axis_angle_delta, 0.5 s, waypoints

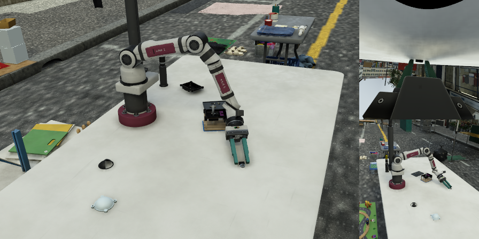R 532 -168 773, 42 -78 -47, 88 47 0, 30. Camera 815 -1242 1535, -39 79 -47, 91 42 -4

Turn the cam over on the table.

position: 0.0 0.0 0.0; rotation: 0.28 -0.06 -0.96 0.8; gripper: 2.4
